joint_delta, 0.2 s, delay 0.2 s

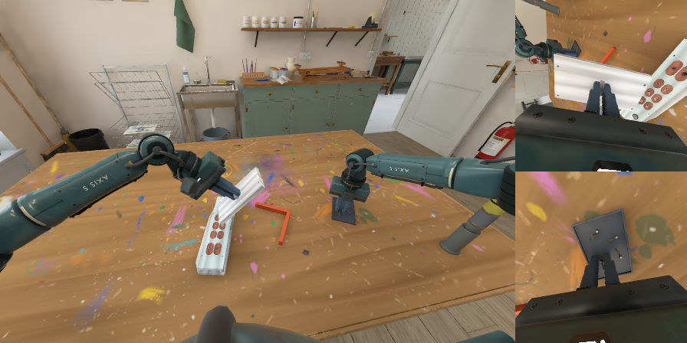R joints 87 57 -108 79 -88 69 55, 501 -394 778, 0 0 -100, -55 -83 0, 12. L joints 71 32 -68 97 -83 64 -121, 471 -17 946, 0 -70 -71, -1 71 -70, 6. Torso joints 336. Base. Camera 115 -16 1278, 79 -15 -60, -18 -98 0

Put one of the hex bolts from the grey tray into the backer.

R493496500494499494499500 L500499500499500500499494 B500500500
